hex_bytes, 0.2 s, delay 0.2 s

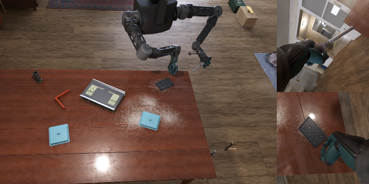R 439 1342 1212, 47 48 -74, -52 83 21, 0, tips 18 39 106, 20 51 108, 7 44 66, -10 42 59. L 729 1300 1279, 55 75 -37, -12 51 85, 0, tips 36 -61 104, 19 -34 72, 5 -34 71, -9 -30 66. Base. Camera 1419, 6 80 59, 100 -8 0

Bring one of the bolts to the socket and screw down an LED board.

7B07BD7EC8049E4B78FFF800800800800800800800800800800800800800800800800800800FFF80080080080080080080080080081480180B800800800
